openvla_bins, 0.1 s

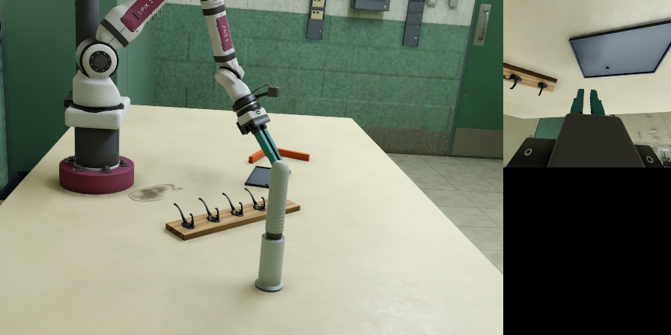R 62 -12 1453, 48 88 -3, 46 -22 86, 11. Camera 1252, 8 -95 -31

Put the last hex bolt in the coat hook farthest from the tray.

128 129 137 126 117 118 35
